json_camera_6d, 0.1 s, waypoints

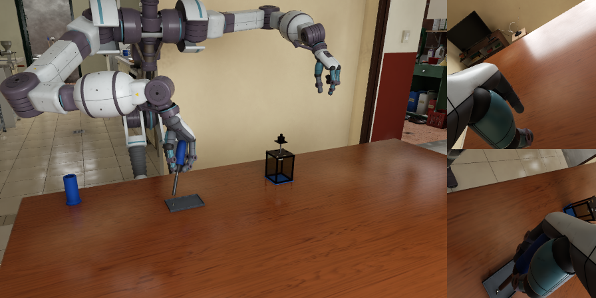R -148 56 1092, -5 99 -14, 65 14 75, 16, tips 21 38 153, 33 76 154, 8 74 155. L 435 -252 1417, 0 94 33, -55 -27 79, 19, tips 21 -31 153, 23 -85 155, 8 -54 93. Base. Camera 522, 0 -94 -33
{"right": {"position": [-0.148, 0.056, 1.092], "rotation": [-0.760, 0.051, 0.648, 0.648, 0.141, 0.748], "gripper": 0.016, "thumb": [0.021, 0.038, 0.153], "index": [0.033, 0.076, 0.154], "middle": [0.008, 0.074, 0.155]}, "left": {"position": [0.435, -0.252, 1.417], "rotation": [-0.836, 0.182, -0.518, -0.549, -0.272, 0.790], "gripper": 0.019, "thumb": [0.021, -0.031, 0.153], "index": [0.023, -0.085, 0.155], "middle": [0.008, -0.054, 0.093]}, "base": [0.000, 0.000, 0.000]}

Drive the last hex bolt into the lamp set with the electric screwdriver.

{"right": {"position": [-0.148, 0.064, 1.117], "rotation": [-0.856, 0.130, 0.501, 0.514, 0.334, 0.790], "gripper": 0.002, "thumb": [0.024, 0.059, 0.147], "index": [0.031, 0.060, 0.149], "middle": [0.009, 0.068, 0.151]}, "left": {"position": [0.435, -0.252, 1.417], "rotation": [-0.838, 0.184, -0.513, -0.546, -0.279, 0.790], "gripper": 0.018, "thumb": [0.022, -0.030, 0.153], "index": [0.023, -0.085, 0.155], "middle": [0.009, -0.054, 0.091]}, "base": [0.000, 0.000, 0.000]}
